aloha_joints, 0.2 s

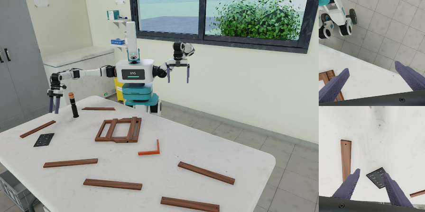R joints 98 64 -85 71 82 -78 32, 605 -514 130, 44 -7 -90, 40 91 12, 66. L joints -10 130 30 87 130 -105 17, 382 406 297, 0 -1 -100, 0 100 -1, 128. Torso joints 203. Base. Camera 1988 509 875, -89 -14 -44, -14 99 -4
[-0.178, 2.264, 0.519, 1.520, 2.262, -1.830, 0.292, 1.00, 1.719, 1.122, -1.477, 1.247, 1.433, -1.363, 0.564, 0.51, 0.203, 0.000, 0.000, 0.000]

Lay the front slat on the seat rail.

[-0.179, 2.264, 0.519, 1.521, 2.261, -1.829, 0.292, 1.00, 1.679, 1.198, -1.485, 1.277, 1.358, -1.315, 0.542, 0.51, 0.203, 0.000, 0.000, 0.000]
